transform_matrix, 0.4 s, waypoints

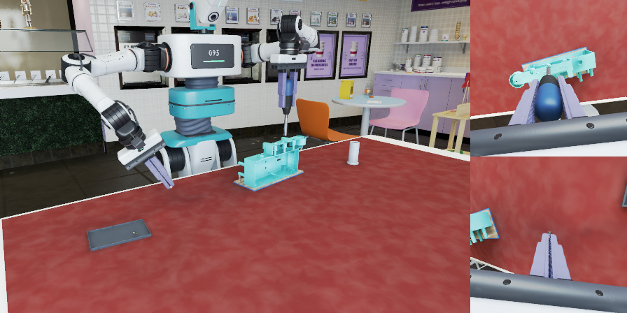R 454 -360 76, 1 52 -85, -26 -82 -50, 2. L 492 85 285, -1 0 -100, 0 -100 0, 34. Base. Camera 1365 -744 462, -78 54 -30, 57 82 -1
right matrix: 0.966 -0.257 0.010 0.454 -0.224 -0.825 0.519 -0.360 -0.126 -0.504 -0.855 0.076; gripper: 0.002
left matrix: 1.000 0.000 -0.009 0.492 0.000 -1.000 -0.003 0.085 -0.009 0.003 -1.000 0.285; gripper: 0.034
base: 0.000 0.000 0.000

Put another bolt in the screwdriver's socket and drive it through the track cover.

right matrix: 0.978 0.209 0.005 0.421 0.144 -0.689 0.710 -0.284 0.152 -0.694 -0.704 0.089; gripper: 0.004
left matrix: 1.000 0.000 -0.008 0.492 0.000 -1.000 -0.002 0.085 -0.008 0.002 -1.000 0.286; gripper: 0.024
